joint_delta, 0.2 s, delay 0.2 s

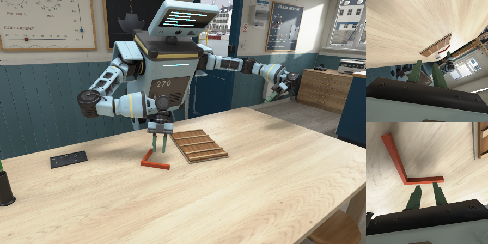R joints 78 51 -72 123 -138 99 -79, 456 -277 831, 31 -27 -91, 59 81 -3, 30. L joints 103 69 -86 61 -38 101 24, 466 456 960, -17 -81 -56, 58 -54 60, 28. Torso joints 420. Base. Camera 1239 -709 1321, -76 54 -37, 57 82 3

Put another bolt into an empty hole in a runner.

R442644522566508473582500
